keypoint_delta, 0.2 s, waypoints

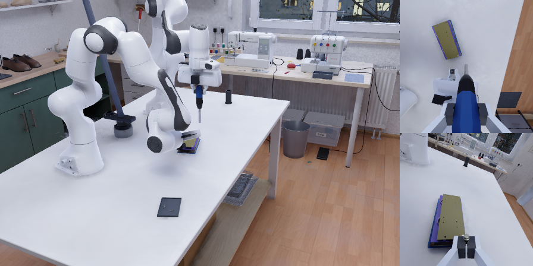R -86 717 1539, 38 28 88, 90 -33 -28, 2. L -14 511 1564, -2 100 -2, 91 1 -42, 28. Camera 1587, -1 42 91, 100 2 0

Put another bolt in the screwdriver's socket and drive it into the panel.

R506474538495547479486545488 L538493534476500513526500489
